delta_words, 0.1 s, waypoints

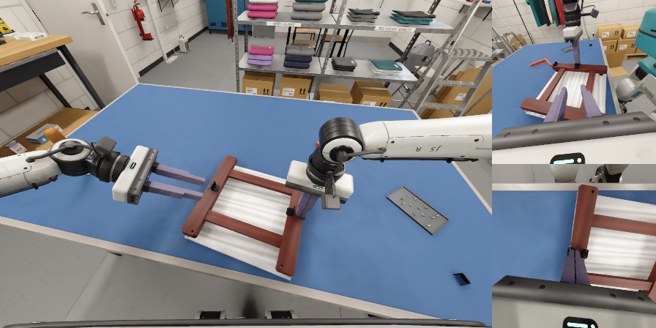R 155 457 227, -1 100 0, -94 -1 34, 1. L -122 381 252, 89 46 1, 1 -1 -100, 34. Base. Camera 537, 0 75 66, 100 0 0

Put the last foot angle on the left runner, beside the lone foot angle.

R right 0 tipaway 0 open 7 L right 0 tipaway 0 B500500501
